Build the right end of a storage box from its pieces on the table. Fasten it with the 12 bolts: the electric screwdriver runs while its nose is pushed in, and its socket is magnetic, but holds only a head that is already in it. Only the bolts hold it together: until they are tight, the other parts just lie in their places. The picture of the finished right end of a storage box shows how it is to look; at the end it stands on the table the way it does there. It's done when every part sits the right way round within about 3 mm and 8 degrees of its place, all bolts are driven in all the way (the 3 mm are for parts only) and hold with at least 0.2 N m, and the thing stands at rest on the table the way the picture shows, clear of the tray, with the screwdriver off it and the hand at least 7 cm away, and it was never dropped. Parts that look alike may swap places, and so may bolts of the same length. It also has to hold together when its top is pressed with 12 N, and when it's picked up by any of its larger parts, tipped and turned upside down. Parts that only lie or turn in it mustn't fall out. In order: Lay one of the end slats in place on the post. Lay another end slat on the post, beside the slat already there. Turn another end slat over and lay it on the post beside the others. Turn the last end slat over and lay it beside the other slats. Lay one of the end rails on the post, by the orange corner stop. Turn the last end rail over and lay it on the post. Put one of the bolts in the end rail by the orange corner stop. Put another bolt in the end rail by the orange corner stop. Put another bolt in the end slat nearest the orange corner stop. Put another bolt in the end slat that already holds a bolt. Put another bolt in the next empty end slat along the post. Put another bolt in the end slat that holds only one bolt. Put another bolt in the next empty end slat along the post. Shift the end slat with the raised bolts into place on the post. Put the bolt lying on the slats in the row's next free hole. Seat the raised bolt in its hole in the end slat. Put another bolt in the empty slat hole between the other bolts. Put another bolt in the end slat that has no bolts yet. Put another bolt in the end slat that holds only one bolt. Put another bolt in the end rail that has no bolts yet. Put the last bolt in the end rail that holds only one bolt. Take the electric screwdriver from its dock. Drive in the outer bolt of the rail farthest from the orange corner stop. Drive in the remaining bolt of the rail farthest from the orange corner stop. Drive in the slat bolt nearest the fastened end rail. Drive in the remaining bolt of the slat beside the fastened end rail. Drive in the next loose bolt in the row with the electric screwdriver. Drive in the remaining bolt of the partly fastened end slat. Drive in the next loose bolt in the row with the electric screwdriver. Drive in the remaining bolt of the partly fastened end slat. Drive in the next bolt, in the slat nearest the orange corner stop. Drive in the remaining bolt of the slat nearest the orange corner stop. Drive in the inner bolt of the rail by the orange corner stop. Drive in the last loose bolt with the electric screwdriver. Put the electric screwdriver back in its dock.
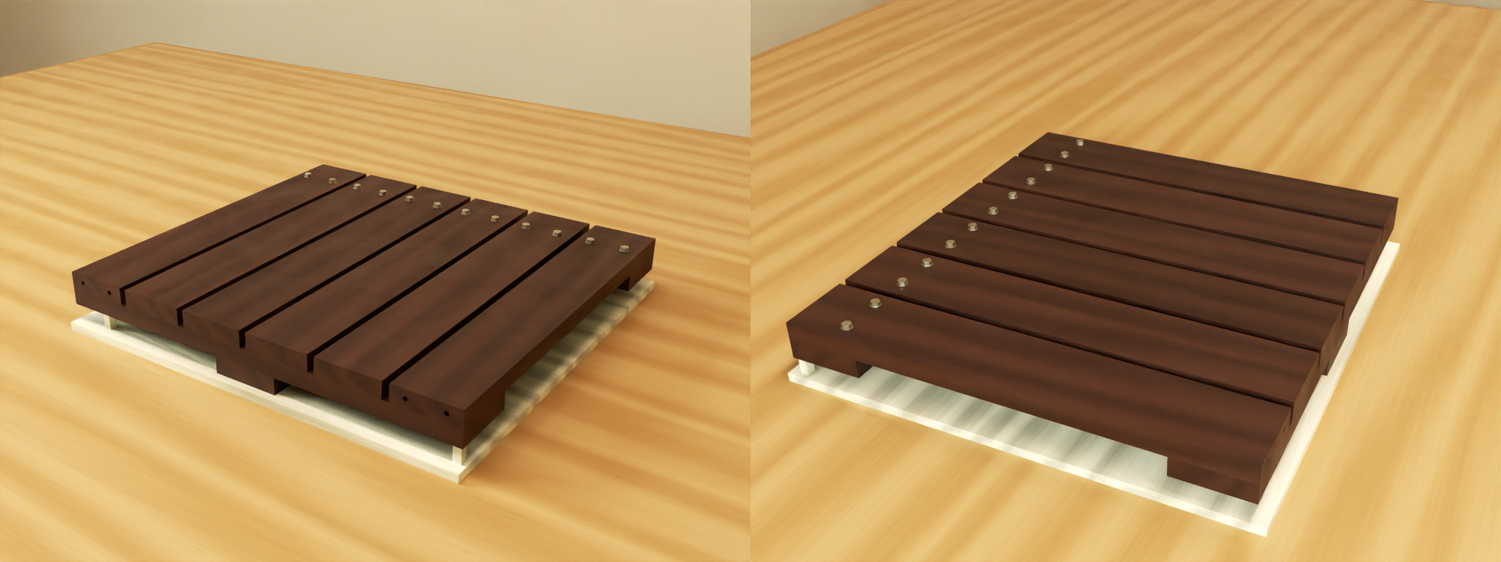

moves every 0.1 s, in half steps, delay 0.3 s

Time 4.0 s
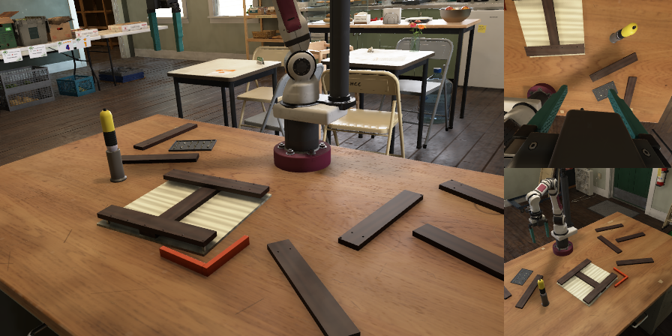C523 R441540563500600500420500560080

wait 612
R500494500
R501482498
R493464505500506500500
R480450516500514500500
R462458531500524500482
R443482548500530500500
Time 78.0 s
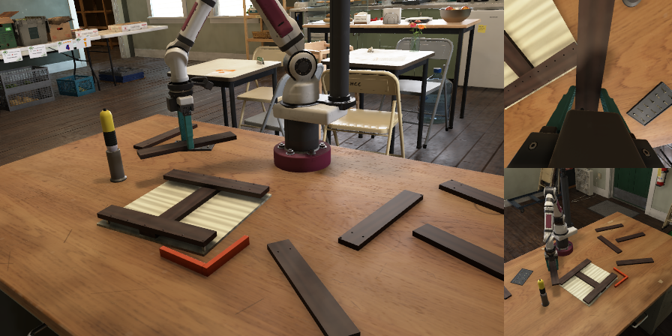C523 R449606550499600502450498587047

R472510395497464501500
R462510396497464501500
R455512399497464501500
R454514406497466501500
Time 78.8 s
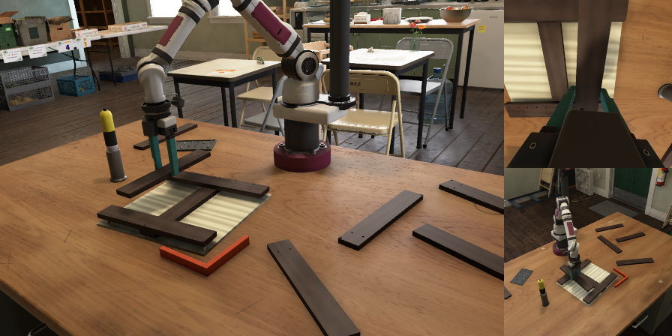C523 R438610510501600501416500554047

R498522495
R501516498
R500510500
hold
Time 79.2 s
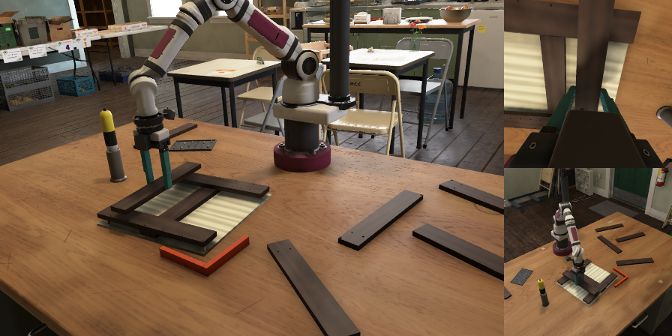C523 R436616506500600500413500549047

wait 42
R500500500
R500504500
R500506500
R500508500
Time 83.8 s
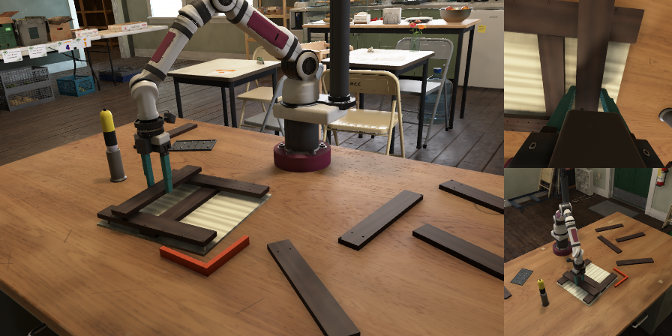C523 R436617506500600500413500549047

R500506500
R500506500
hold
R500502500
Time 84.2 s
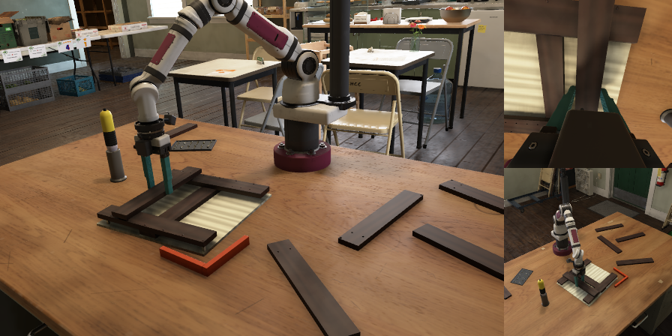C523 R436619506500600500413500549047

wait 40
R500500500500500500514
R500500500500500500511
hold
hold
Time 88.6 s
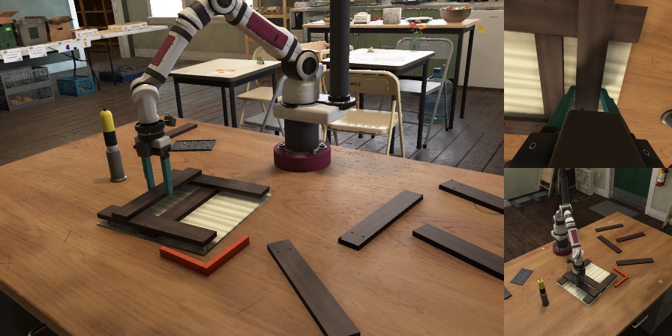C523 R436619506500600500413500549047

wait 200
R500494500
R500480500
R508466490500494500504
R525456475500486500500
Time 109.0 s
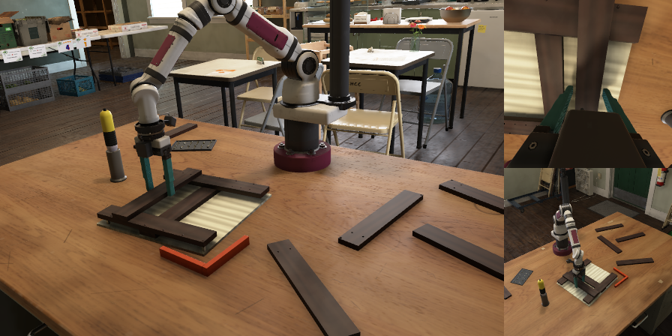C523 R436619506500600500413500549058

R545460456500482500500
R564474439500480500500
R575486427500478500500
R580492423500478500500
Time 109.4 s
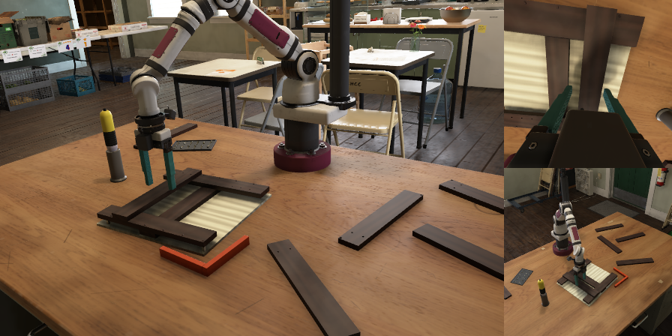C523 R439612503500600500410500544062

R579492420499478497500
R581492417499478497500
R580494419499478497500
R579494420498478499500
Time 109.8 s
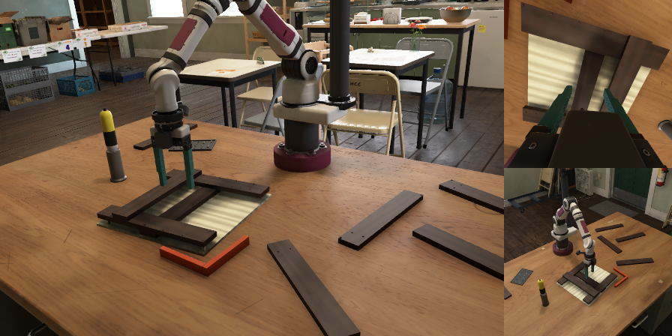C523 R454609488499600501404498530062

R578496422498480499500
R579498420498480499500
R577502419499478497500
R576504417497478496500
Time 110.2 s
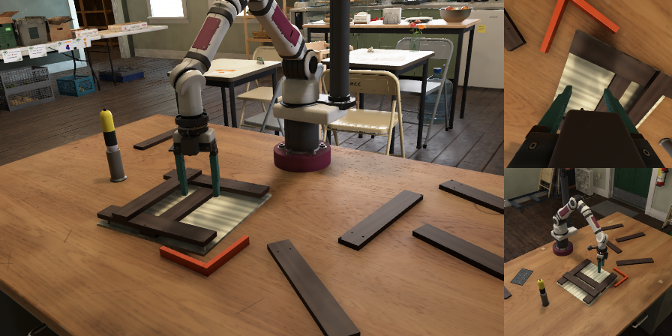C523 R470607472499600501401499514062

R575508416497478498500
R574510417498478499500
R575512418498478499500
R577512419498478499500
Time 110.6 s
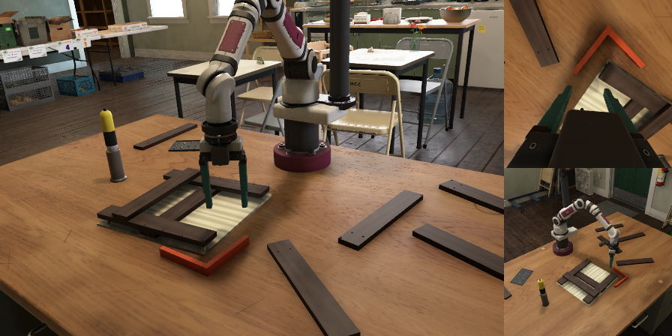C523 R486608456499600501400499499062

R577512419497480498500
R577514419497480498500
R572516424497480498500
R563520432498480499500
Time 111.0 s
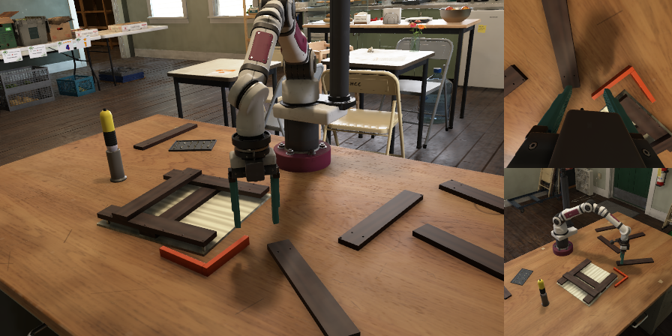C523 R502610439499600502401499484062

R545526452498484499500
R524534474
R506528490497496498500
R499516497
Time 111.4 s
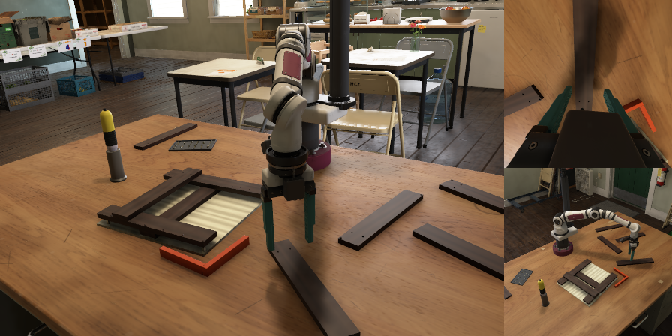C523 R515613426499600501404500470062

hold
hold
hold
hold
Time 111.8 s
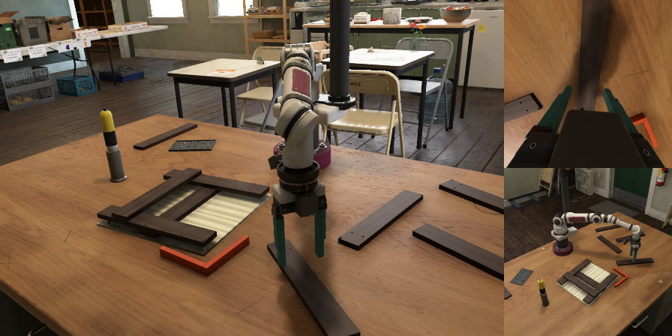C523 R517618424500600500405500468062

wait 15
R501510498
R499522497
R499534497
R500538500
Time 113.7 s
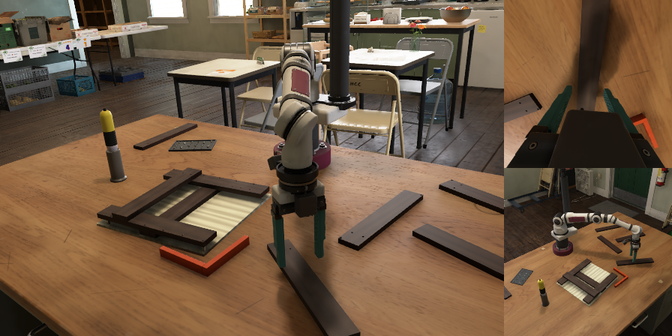C523 R517618424500600500405500468062

R500534500
R501524498
hold
hold
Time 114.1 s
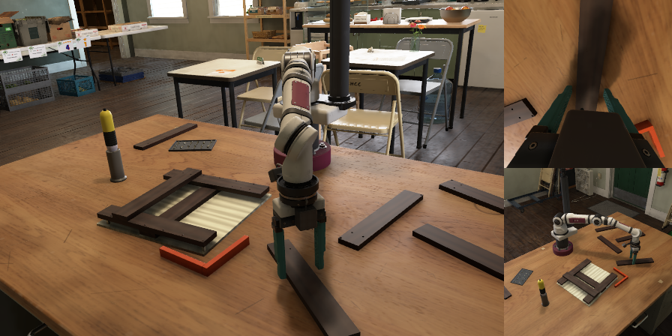C523 R517625423500600500405500468062

hold
R500500500500500500460
R500500500500500500460
R500500500500500500460
R500500500500500500460
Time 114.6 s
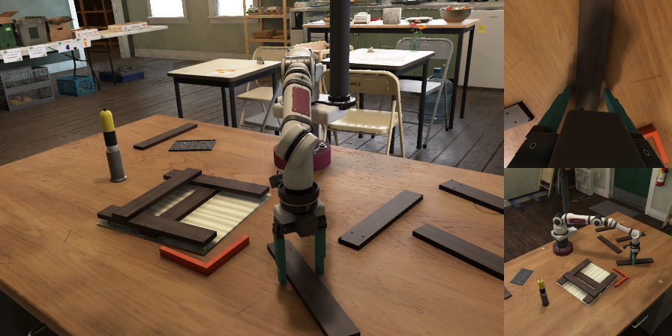C523 R517627423500600500405500468062

R498500499500500500490
R498500499500500500490
R500500500500500500490
hold
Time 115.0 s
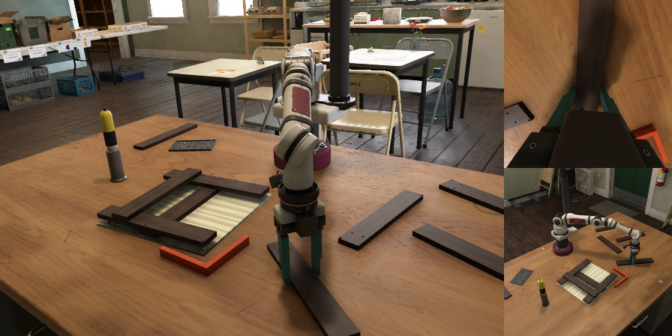C523 R517627423500600500405500468047

hold
hold
hold
hold
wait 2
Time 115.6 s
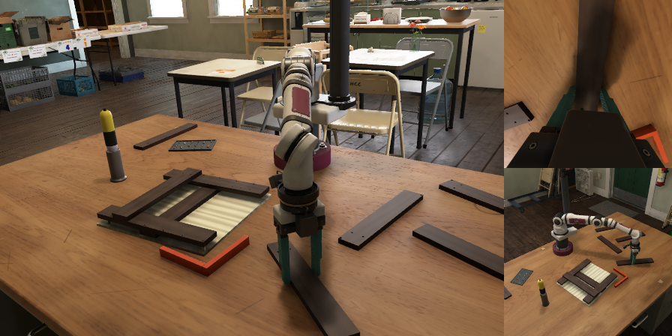C523 R517627423500600500405500468047

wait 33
R499496502
R499492502
R500486500
R500478500499502502500
R500458500499506502500
R495440504501510503500
R480436523501516503500
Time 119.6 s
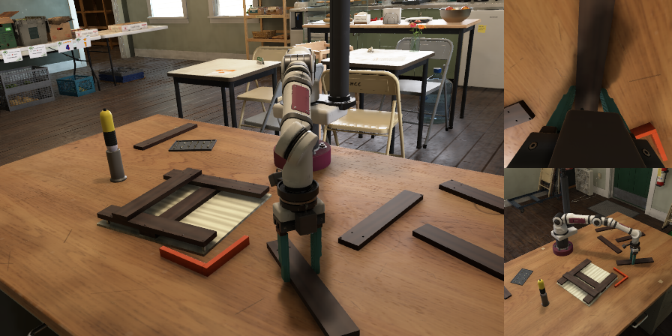C523 R517625423500600500405500468047

R463444546500520504500
R448458569500524504500
R435470583502524505500
R430480589503524504500
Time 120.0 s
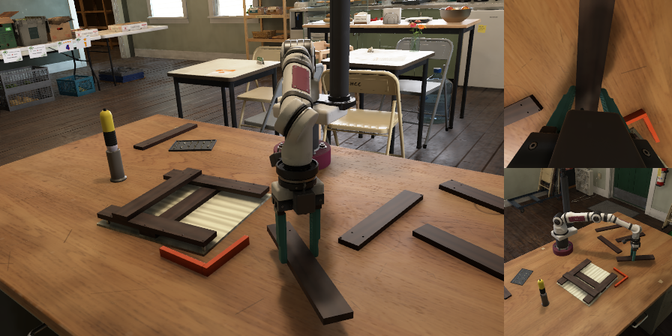C523 R514614426498600499403498476047

R429484591503522504500
R428490592503522504500
R427492594503522506500
R426494592503524506500
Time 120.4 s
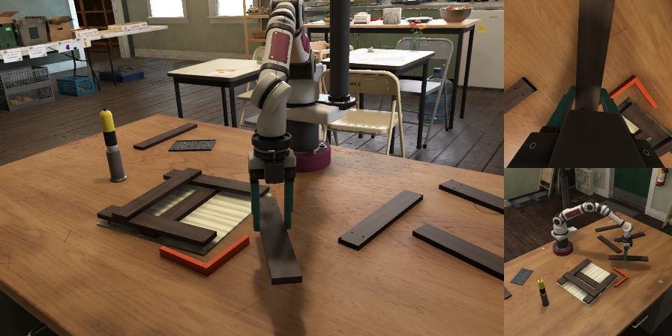C523 R501608442495600498400495493047

R427496590504524505500
R425500589503522504500
R425502589502522505500
R428506588503522506500
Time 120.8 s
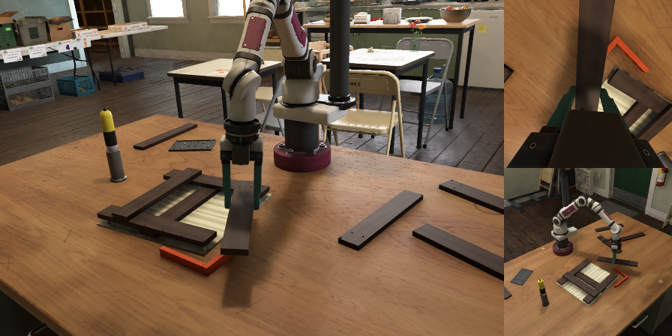C523 R486606461492600500401492509047

R430508589504524505500
R430508589504524505500
R429506591503524506500
R429508591503522506500
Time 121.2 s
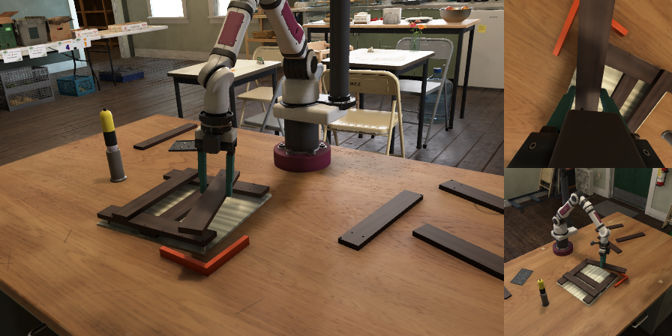C523 R472607478489599502404489524047

R432514586504522505500
R446522568504520505500
R463528550503518504500
R480528528503510504500
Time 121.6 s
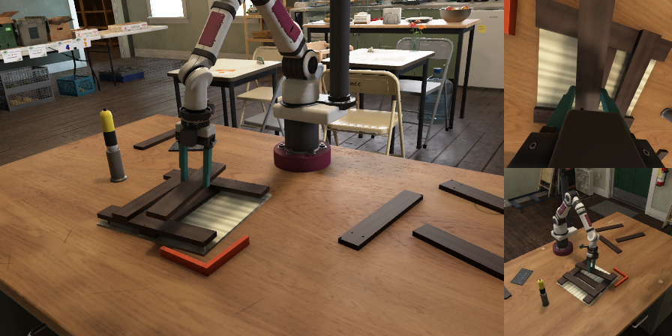C523 R457609496487599505409486539047

R491526509
R497520501
R500512500
hold
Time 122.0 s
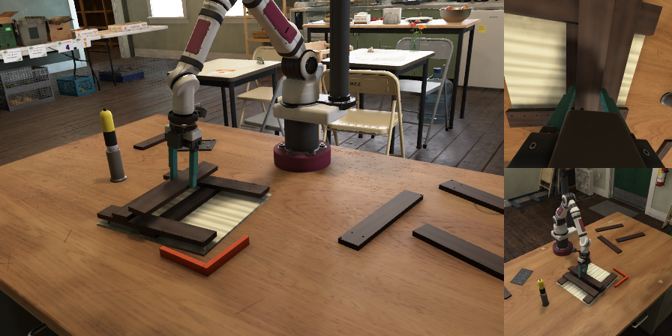C523 R451614505486599508414484548047

R500502500
hold
hold
hold
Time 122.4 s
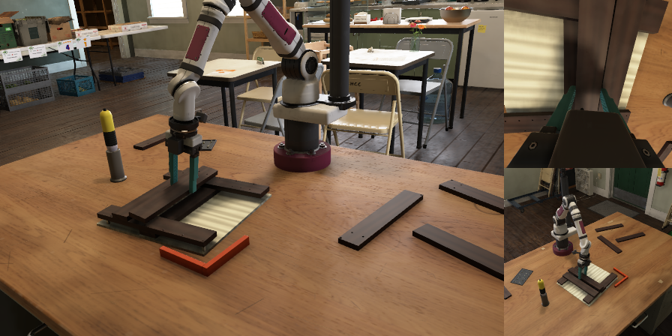C523 R451616505485599508414483548047

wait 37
R500500500
R500502500
R501506498
R501506498
R499504497
R498502499
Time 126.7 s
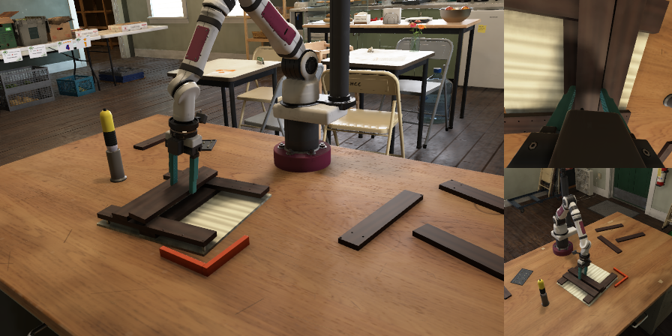C523 R451617505486599508414483548047

R498502499
hold
hold
hold
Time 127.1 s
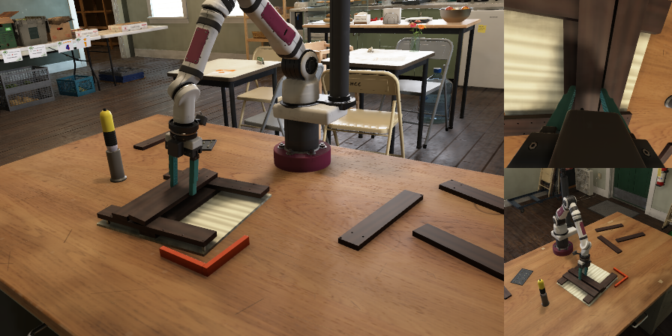C523 R450618505485599508414483548047

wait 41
R500500500500500500514
R500500500500500500511
hold
hold
hold
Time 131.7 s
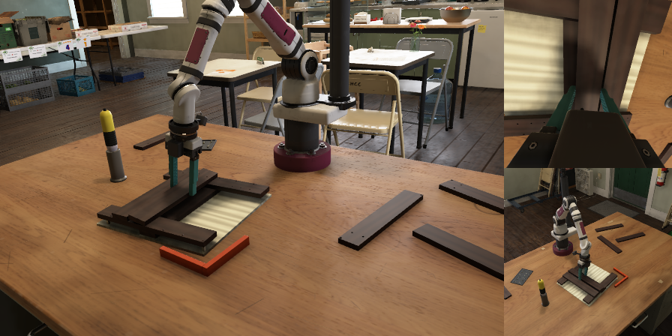C523 R450618505485599508414483548060

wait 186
R500496500
R502484501
R508470498503502499504
R529460493506506494500
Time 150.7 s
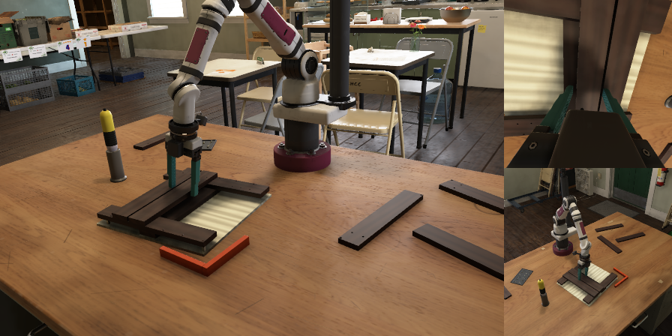C523 R450618505485599508414483548058

R553458486510508490500
R579470478514508487500
R597482470515508485500
R607490468513510484500
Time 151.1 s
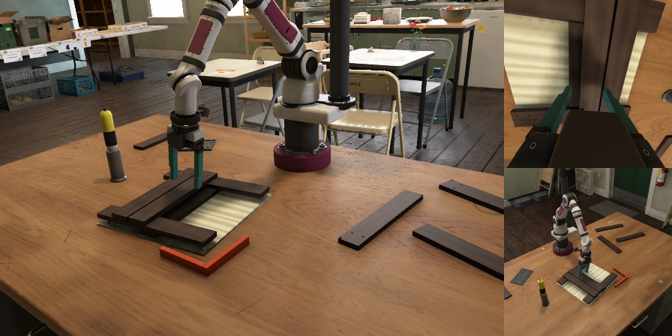C523 R456610503489599512415484550062

R610490467513510484500
R610490467513510484500
R611492466512510484500
R610496467512508484500
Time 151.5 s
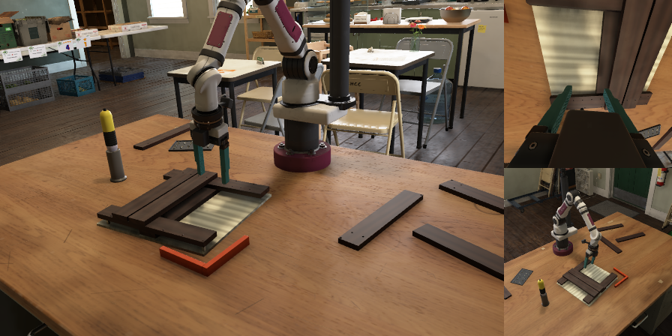C523 R476607497498598522417486554062

R610498467512508484500
R611498466512510482500
R611498466512510482500
R608500466512508484500
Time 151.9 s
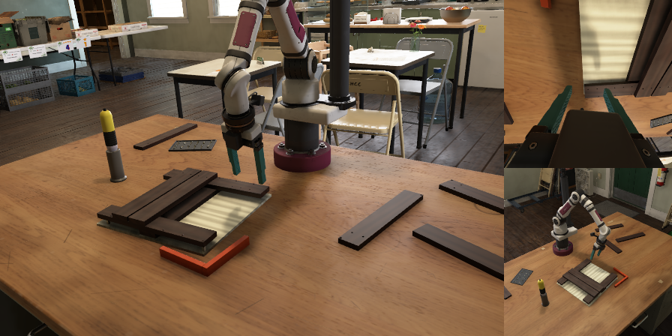C523 R499606490508595530419489557062

R606504465510508483500
R609506465510510483500
R611510466510510483500
R613512467510508483500
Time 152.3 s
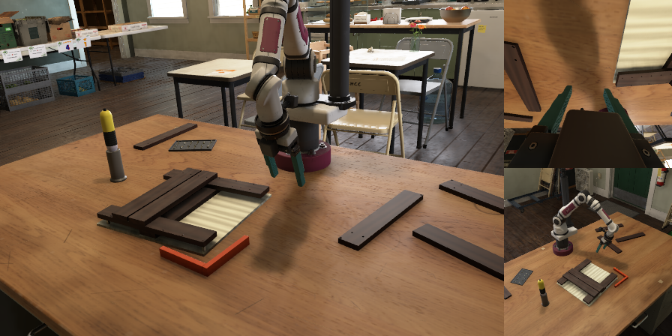C523 R521605483520591537421492561062

R611516466510508483500
R609516465510508483500
R604520462510510483500
R595524466508508482500
